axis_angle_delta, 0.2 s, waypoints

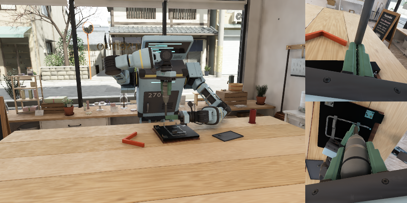R 453 -40 1010, 0 0 -100, -82 -57 0, 37. L 456 -32 861, -17 -98 -2, -98 17 0, 3. Base. Camera 1572 -287 1201, -97 15 -21, 15 99 -1

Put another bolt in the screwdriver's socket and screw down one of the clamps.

right position: -0.1 0.0 0.0; rotation: 0.70 -0.28 0.66 0.5; gripper: 2.7
left position: 0.0 0.0 0.2; rotation: -1.00 -0.06 0.04 0.4; gripper: 0.0
base: 0.0 0.0 0.0
